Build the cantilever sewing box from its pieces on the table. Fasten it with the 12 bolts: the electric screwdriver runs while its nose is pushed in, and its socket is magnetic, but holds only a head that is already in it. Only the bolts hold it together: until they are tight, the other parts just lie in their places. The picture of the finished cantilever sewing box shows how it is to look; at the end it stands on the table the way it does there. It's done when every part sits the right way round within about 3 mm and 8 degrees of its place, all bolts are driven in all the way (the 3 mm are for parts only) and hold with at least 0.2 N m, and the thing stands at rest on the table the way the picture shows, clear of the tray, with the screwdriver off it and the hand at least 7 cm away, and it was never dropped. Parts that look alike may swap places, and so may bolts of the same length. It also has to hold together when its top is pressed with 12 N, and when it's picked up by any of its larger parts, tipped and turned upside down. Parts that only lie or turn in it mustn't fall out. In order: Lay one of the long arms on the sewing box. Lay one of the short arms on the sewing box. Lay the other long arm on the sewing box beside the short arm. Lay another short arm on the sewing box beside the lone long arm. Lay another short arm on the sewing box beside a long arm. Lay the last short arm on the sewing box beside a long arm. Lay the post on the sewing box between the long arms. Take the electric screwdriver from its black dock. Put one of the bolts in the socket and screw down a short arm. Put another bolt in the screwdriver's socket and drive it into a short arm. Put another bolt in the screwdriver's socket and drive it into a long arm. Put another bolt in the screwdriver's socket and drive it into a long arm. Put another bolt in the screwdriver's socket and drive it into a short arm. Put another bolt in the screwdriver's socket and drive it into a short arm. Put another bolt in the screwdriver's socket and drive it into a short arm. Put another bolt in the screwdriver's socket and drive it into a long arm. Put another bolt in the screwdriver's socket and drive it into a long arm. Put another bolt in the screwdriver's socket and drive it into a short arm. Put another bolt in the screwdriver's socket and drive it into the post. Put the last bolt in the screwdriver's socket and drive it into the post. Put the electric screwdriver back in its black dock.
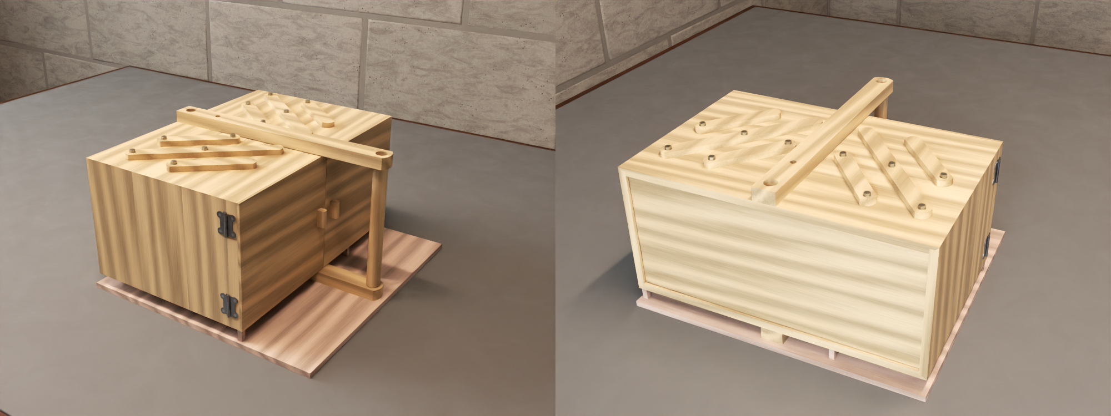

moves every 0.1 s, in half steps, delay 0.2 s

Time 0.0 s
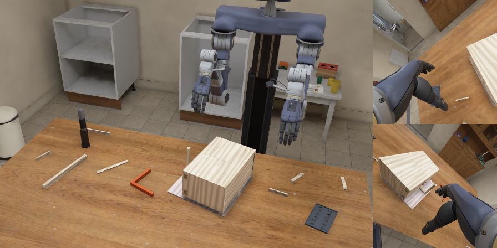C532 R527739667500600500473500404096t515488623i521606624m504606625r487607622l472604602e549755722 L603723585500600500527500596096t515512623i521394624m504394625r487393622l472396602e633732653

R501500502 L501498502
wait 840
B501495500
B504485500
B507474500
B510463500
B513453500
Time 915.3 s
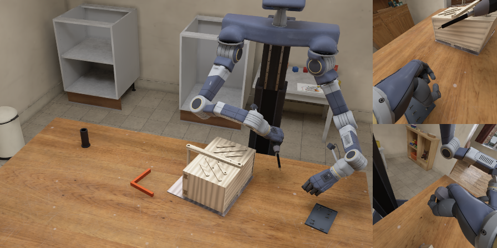C532 R603758626508593537600492500000t535564603i520538568m505536568r491533563l478531561e522734657 L638787576479591537587500549004t518467606i518439608m507456574r490459566l478461559e689743642

R474428459515544494500e476486502
R469432455516544491500
R467436452515544486500
R466442450514544485500
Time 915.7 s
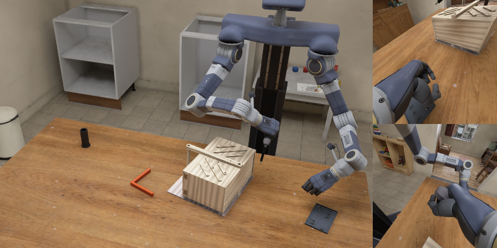C532 R598742617527587542593489464000t535564603i520538568m505536568r491533563l478531561e517732658 L638787576479591537587500549004t518467606i518439608m507456574r490459566l478461559e689743642

R463448448514542485500
R462452446513542483500
R462458446513542479500e487500514
R462462446512542477500
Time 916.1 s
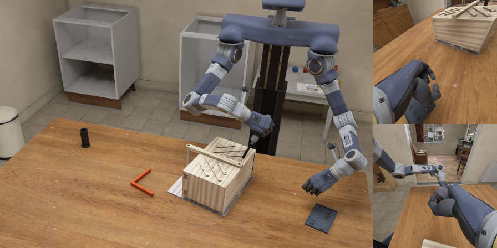C532 R591730604551577539573485434000t535564603i520538568m505536568r491533563l478531561e514732661 L638787576479591537587500549004t518467606i518439608m507456574r490459566l478461559e689743642

R459466445509542476500
R462470446508540474500
R463476448506540474500
R463480448503540473500
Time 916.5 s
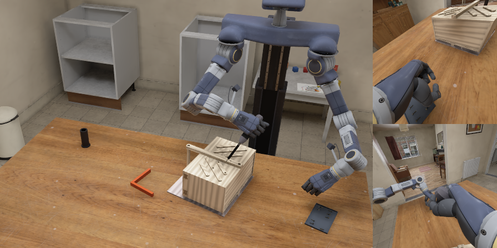C532 R584722592573563527549480415000t535564603i520538568m505536568r491533563l478531561e513733665 L638787576479591537587500549004t518467606i518439608m507456574r490459566l478461559e689743642

R464484447502540471500
R466486446499540470500
R466490450496538470500
R469496455495534471500i500507492r498510490e525522520
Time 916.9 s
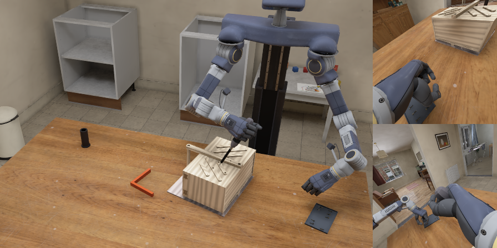C532 R577718579590543504516476404000t535564603i520538568m505536568r491533563l478531561e517739669 L638787576479591537587500549004t518467606i518439608m507456574r490459566l478461559e689743642

R476502463495530475500
R481508472496524481500
R488512484498516489500
R493512492499510494500
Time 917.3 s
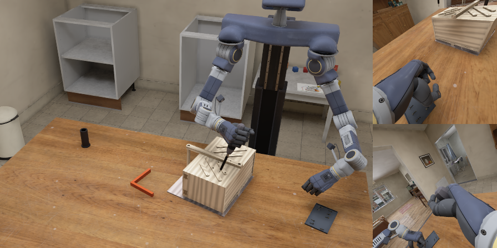C532 R570717567595521478484473405000t535564603i520538568m505536568r490533563l478531561e525745675 L638787576479591537587500549004t518467606i518439608m507456574r490459566l478461559e689742642

R497510499i501507492
R501508502
R501504502r499510490
R499504503500500504500
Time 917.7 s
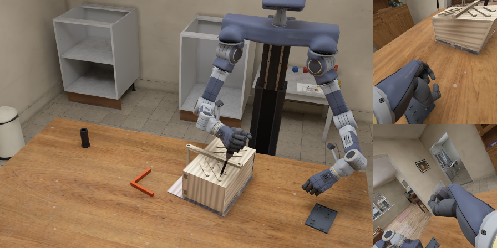C532 R569720565595517474479473406000t535564603i520538568m505536568r490533563l478531561e527747676 L638787576479591537587500549004t518467606i518439608m507456574r490459566l478461559e689743642

Rl500511485
R500500504
hold
R499498503
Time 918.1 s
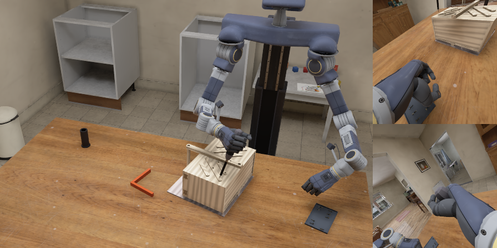C532 R569721565595519474479473406000t535564603i520538568m505536568r491533563l478531561e527747676 L638787576479591537587500549004t518467606i518439608m507456574r490459566l478461559e689742642

hold
R499498503
hold
Ri501507492
Rr499511490
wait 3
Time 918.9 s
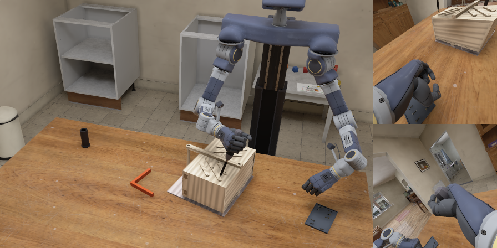C532 R569721565595519474479473406000t535564603i520538568m505536568r491533563l478531561e527747676 L638787576479591537587500549004t518467606i518439608m507456574r490459566l478461559e689742642

Rl499510486
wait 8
Rl500511486
hold
hold
hold
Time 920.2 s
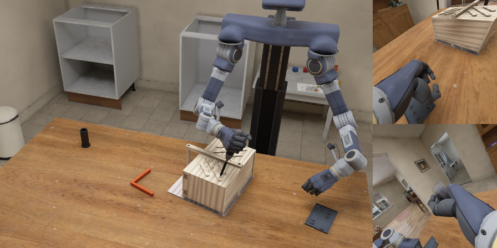C532 R569721565595519474479473406000t535564603i520538568m505536568r491533563l478531561e527747676 L638787576479591537587500549004t518467606i518439608m507456574r490459566l478461559e689742642

hold
hold
hold
hold
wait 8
